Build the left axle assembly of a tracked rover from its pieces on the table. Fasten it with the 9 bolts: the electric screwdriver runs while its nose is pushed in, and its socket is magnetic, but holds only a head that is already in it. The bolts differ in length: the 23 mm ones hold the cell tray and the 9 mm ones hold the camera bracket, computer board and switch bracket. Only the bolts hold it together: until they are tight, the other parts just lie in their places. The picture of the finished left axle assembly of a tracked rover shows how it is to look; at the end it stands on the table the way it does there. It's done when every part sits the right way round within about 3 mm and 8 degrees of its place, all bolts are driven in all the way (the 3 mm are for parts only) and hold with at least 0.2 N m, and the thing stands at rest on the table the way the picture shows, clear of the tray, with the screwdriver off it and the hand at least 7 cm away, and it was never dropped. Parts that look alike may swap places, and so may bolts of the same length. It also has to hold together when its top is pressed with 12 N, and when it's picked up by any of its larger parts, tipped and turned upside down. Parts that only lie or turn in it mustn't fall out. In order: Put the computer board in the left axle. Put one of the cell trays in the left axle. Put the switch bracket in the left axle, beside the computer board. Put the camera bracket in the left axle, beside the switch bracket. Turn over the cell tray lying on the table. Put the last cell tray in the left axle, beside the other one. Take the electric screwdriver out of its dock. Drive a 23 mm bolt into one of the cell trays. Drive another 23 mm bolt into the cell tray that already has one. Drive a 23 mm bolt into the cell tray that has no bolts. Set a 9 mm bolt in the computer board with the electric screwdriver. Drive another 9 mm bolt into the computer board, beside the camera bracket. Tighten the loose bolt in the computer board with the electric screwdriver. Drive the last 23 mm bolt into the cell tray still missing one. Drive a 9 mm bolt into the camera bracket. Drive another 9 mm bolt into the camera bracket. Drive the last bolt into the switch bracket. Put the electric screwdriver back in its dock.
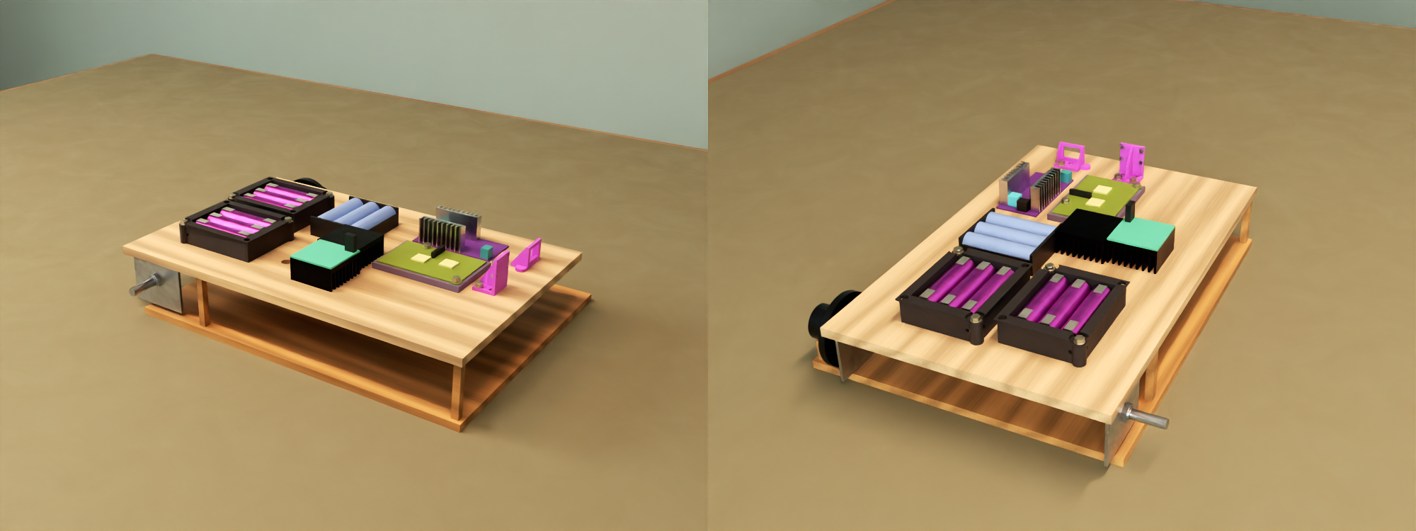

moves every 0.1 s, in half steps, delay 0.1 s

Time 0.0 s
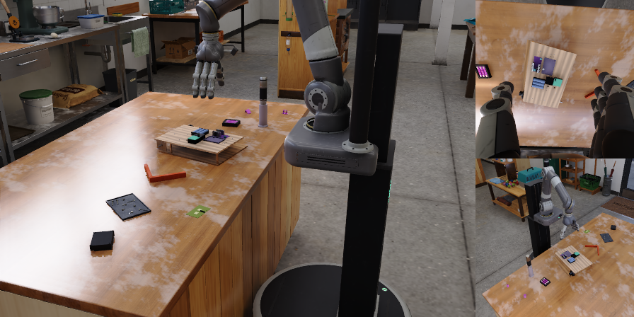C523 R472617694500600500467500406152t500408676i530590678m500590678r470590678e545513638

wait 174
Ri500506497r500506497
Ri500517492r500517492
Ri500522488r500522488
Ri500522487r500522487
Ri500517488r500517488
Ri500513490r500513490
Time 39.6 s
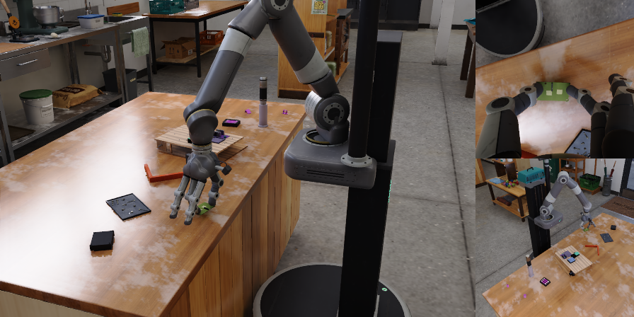C523 R470677576500600500437500422044t500465676i530605671m500533678r470605671e523531609

R502468534500532500500
R502470538500536500500
R502470538500538498500
R500472536500536498500
R498476536500536500500
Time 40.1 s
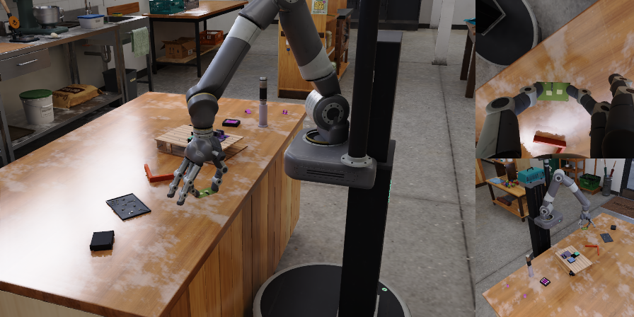C523 R470668585500600500416500445044t500465676i530605671m500533678r470605671e532526613

R500480536502536500500
R502484536502536500500
R502484534500536500500
R502482536500538500500
R500482536500538498500
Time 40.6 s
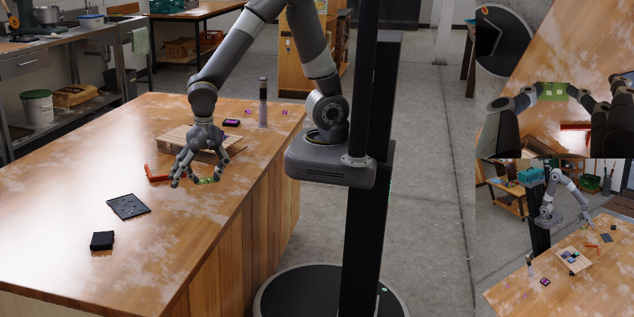C523 R470663595500600500403500477044t500465676i530605671m500533678r470605671e539524615

R500486536500536498500
R500488536502536500500
R502488536502536500500
R502490534500536500500
R502494534500536500500
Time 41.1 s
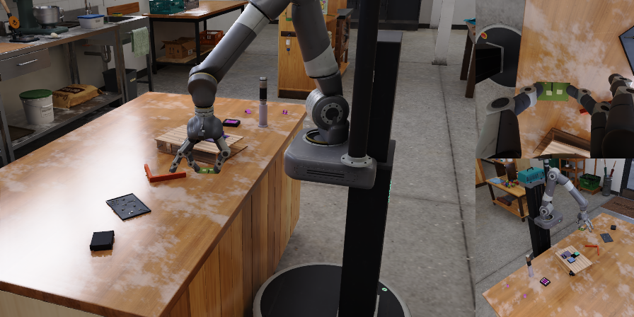C523 R470658606500600500401500513044t500465676i530605671m500533678r470605671e543522617

R502494536500536500500
R502494536500536500500
R500496536500536500500
R500496536502536500500
R500496538502536500500
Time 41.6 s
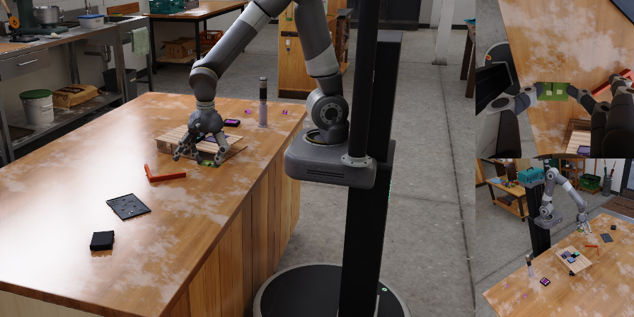C523 R471657616500600499412500547044t500465676i530605671m500533678r470605671e545522619

R502496536500536500500
R502498536500536500500
R502498536500536500500
R502498536500536500500
R502500536502536500500
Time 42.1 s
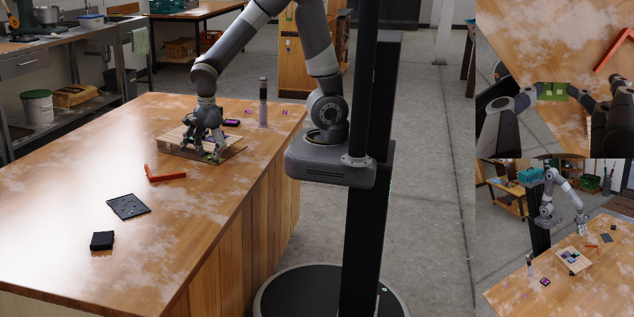C523 R471656626500600499433501575044t500465676i530605671m500533678r470605671e545522620

R502500538502536500500
R500500536500536500500
R502500536500536500500
R502502536500538500500
R502500536500538500500
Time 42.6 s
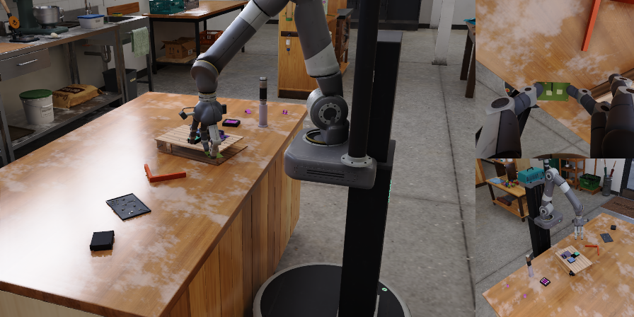C523 R471656636500600499463500593044t500465676i530605671m500533678r470605671e545522622

R500500536500536500500
R500500536502536500500
R502500536502536500500
R502498536500536500500
R502498536500536500500
